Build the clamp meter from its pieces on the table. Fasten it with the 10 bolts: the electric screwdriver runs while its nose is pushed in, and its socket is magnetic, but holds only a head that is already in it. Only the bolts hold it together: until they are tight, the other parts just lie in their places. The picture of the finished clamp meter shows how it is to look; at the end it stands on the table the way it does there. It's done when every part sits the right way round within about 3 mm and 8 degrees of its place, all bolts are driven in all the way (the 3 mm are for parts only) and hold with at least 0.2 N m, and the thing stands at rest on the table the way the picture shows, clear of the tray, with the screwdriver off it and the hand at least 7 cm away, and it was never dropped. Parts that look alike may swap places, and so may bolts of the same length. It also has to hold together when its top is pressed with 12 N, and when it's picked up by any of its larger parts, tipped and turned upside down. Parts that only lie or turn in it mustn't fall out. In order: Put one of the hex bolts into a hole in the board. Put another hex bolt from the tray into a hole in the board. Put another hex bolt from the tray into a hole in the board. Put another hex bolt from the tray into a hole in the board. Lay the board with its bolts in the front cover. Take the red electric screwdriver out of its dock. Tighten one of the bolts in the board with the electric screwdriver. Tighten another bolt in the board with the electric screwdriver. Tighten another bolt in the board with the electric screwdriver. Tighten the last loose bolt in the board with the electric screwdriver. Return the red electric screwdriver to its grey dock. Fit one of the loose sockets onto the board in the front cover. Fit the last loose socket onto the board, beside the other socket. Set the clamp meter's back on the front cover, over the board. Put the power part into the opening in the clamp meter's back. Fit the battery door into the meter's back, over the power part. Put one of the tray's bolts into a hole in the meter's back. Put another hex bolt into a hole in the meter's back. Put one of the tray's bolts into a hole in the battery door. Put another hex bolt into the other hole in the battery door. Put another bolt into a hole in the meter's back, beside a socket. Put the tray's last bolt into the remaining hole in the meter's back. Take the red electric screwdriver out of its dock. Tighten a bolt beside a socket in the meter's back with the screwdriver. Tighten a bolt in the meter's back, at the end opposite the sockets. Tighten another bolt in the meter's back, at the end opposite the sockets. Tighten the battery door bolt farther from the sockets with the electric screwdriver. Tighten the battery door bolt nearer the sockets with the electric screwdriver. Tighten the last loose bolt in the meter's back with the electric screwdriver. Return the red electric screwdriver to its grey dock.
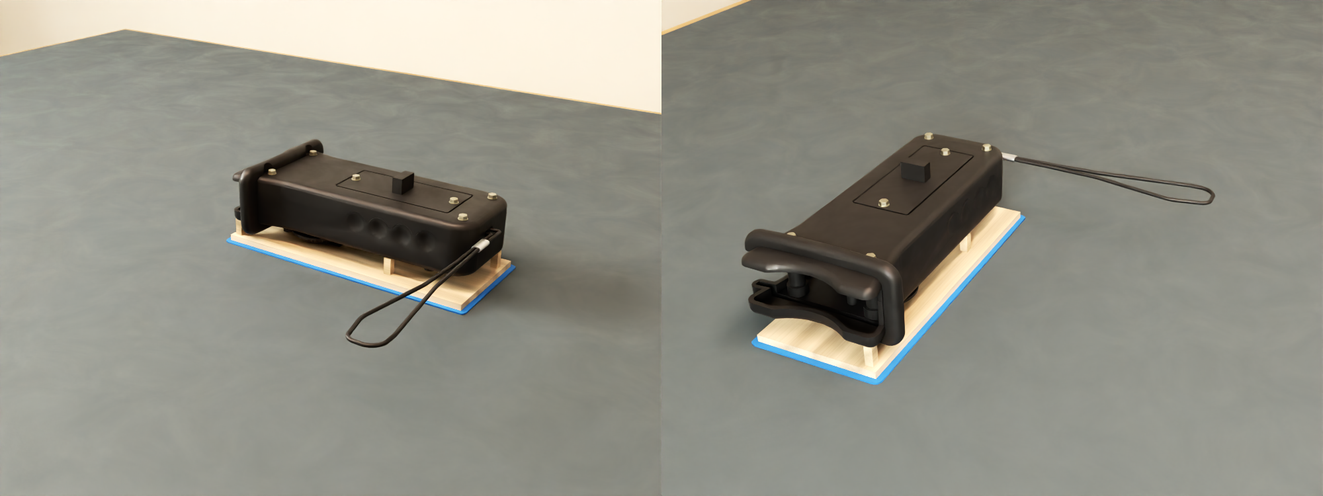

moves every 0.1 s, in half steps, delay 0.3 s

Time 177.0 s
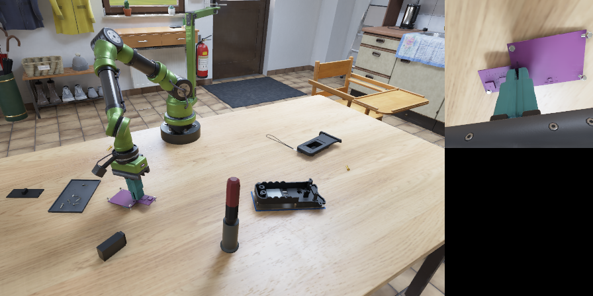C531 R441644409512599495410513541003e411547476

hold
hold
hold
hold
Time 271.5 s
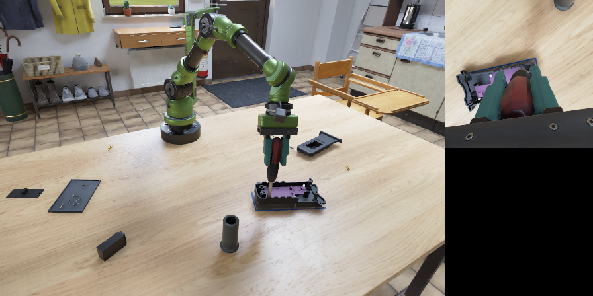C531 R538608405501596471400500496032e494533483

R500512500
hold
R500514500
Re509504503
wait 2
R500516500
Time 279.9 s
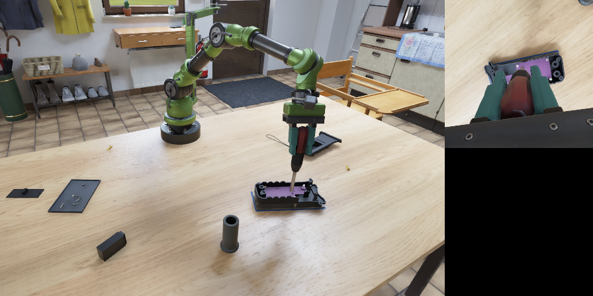C531 R555601407502596472400501496032e502540481

hold
hold
R500498500
hold
hold
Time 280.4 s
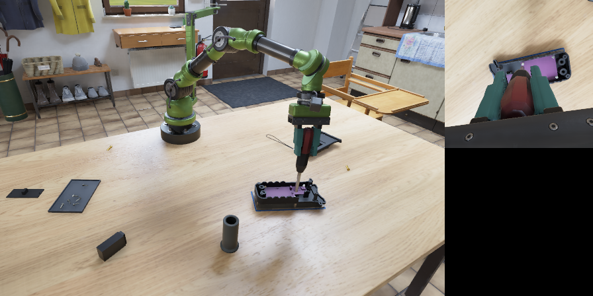C531 R558601407502596473400501496032e504543480

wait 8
R500500498
R501504492
R500508488
R499512492502500500500
R500510498
R500506502
R500504502
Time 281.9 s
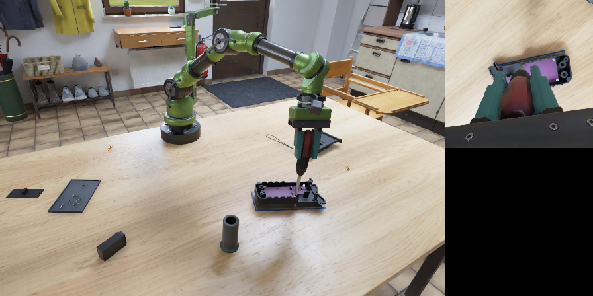C531 R558603406502596473400501496032e505544479

hold
hold
hold
hold
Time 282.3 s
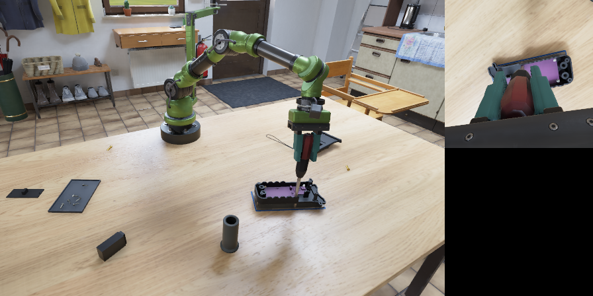C531 R558604406502596473400501496032e505544479

hold
hold
hold
hold
hold
hold
hold
hold
hold
hold
R498500500
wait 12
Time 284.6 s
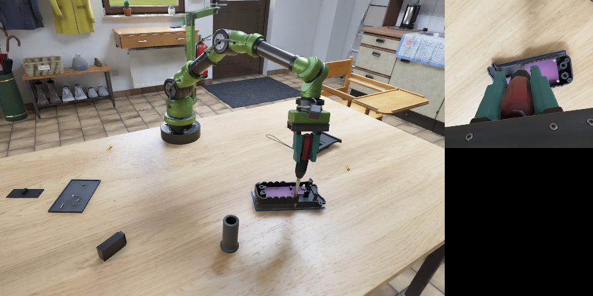C531 R557605406502596473400501496032e505544479

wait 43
R502500500
hold
R500500500
R500500500
R500500500
R500502500
hold
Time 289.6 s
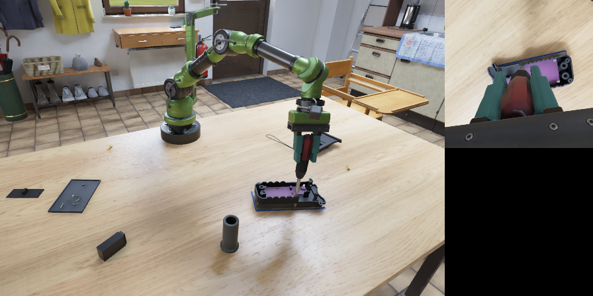C531 R558605406502596473400501496032e505544479

hold
R500504500
R498506500
R498508500
R498508500
R498510502
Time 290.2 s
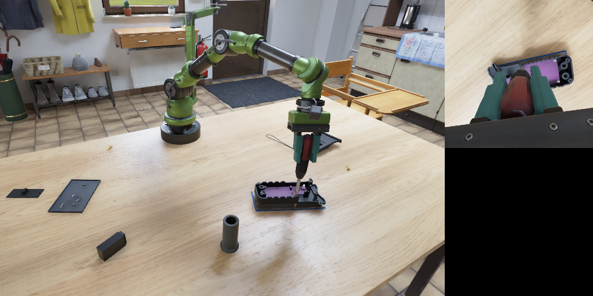C531 R558605406502596473400501496032e505544479

hold
R500508500
R500508500
R500508500
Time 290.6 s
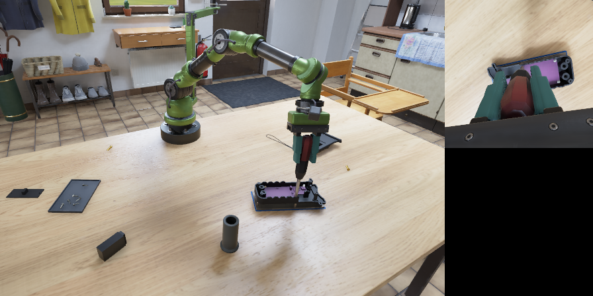C531 R557606406502596473400501496032e504544479

R500508500
R500510500
hold
hold
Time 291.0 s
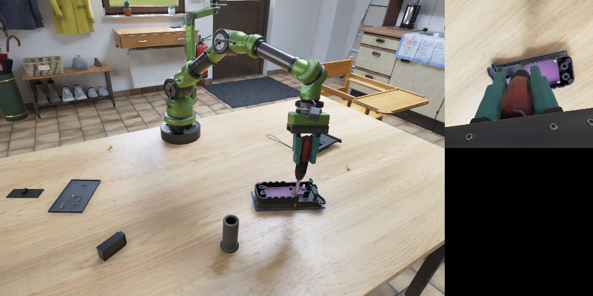C531 R557606406502596473400501496032e505544479

hold
R500510500
hold
hold
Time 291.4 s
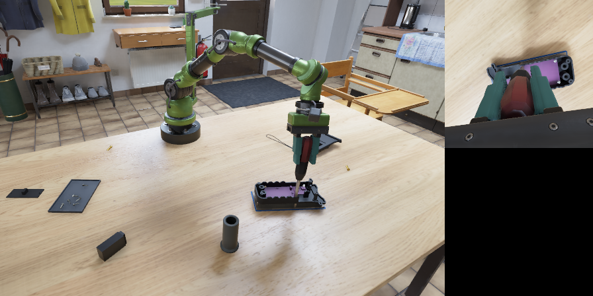C531 R558606406502596473400501496032e505544479

hold
hold
R500510500
hold
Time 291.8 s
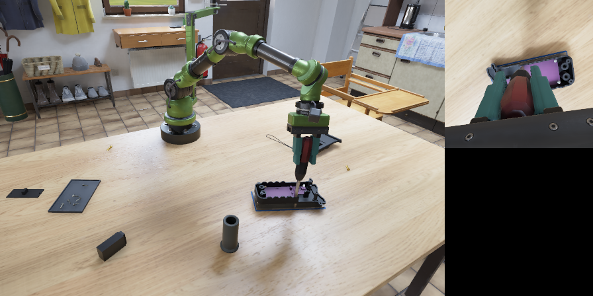C531 R558607406502596473400501496032e505544479

hold
R500510500
hold
hold
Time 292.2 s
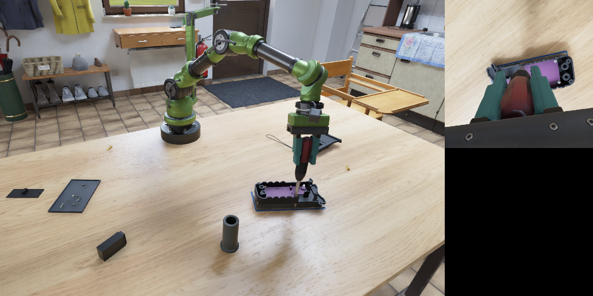C531 R558607406502596473400501496032e505544479

hold
hold
R498510500
hold
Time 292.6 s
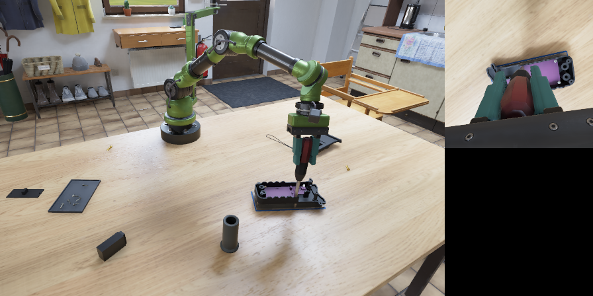C531 R558607405502596473400501496032e505545479

R500510500
R500510500
R498512500
hold
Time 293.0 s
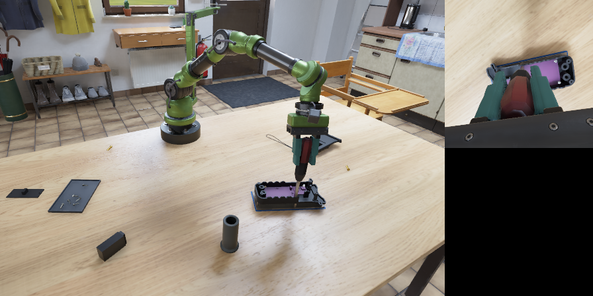C531 R557607406502596473400501496032e505544479

hold
R500510500
hold
hold
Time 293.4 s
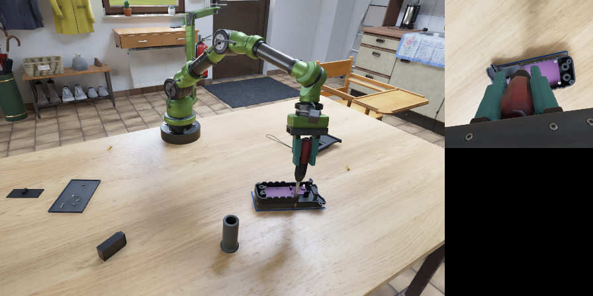C531 R557607406502596473400501496032e505544479

hold
hold
R500510502
hold
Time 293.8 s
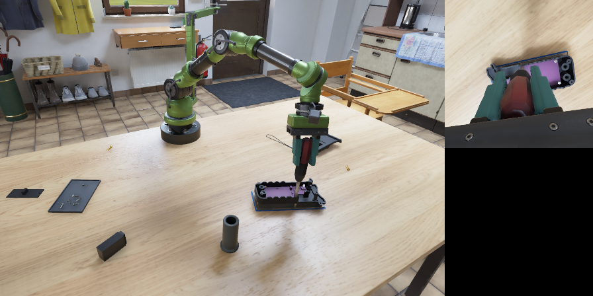C531 R558607406502596473400501496032e505544479

hold
R498510500
hold
hold
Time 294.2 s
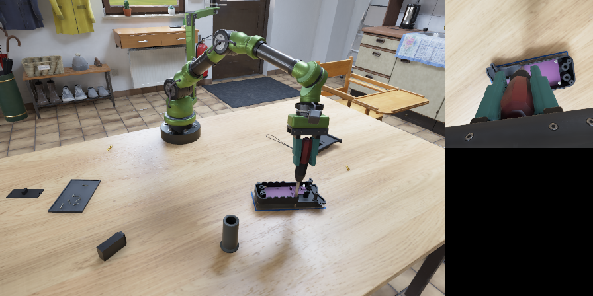C531 R558608406502596473400501495032e505544479

hold
hold
hold
hold
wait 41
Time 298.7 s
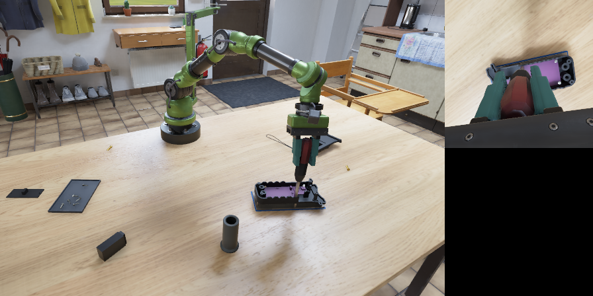C531 R558608406502596473400501496032e505544479

hold
R500506500
R500500500
R500496500
R500496500500494500500
